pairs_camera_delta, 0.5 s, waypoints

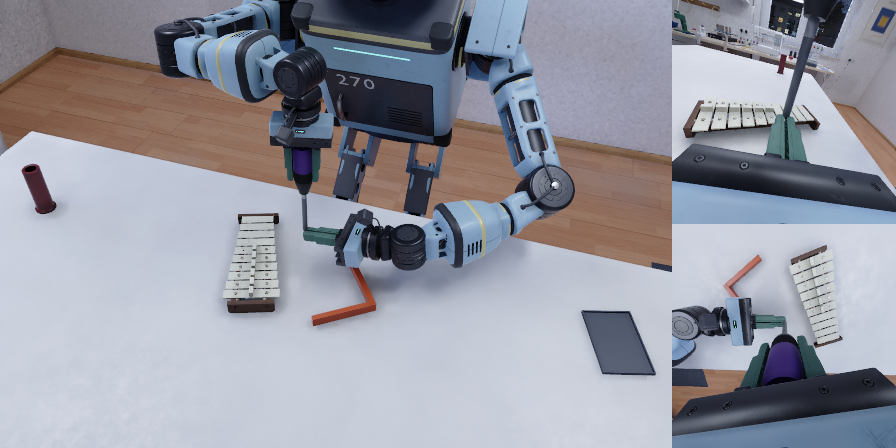R -63 -96 1190, -1 78 63, -100 -5 5, 37. L -54 21 1295, -94 -12 32, 32 -63 71, 2. Base. Camera 965, 0 -75 -67

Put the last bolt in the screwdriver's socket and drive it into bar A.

R: position x=+0 y=+0 z=+0 rotation rx=-0.6 ry=+0.1 rz=-0.1 grip=-36 | L: position x=+0 y=+0 z=+0 rotation rx=+0.1 ry=-0.1 rz=+0.2 grip=+15 | base forward=+0 left=+0 turn_left=+0.0
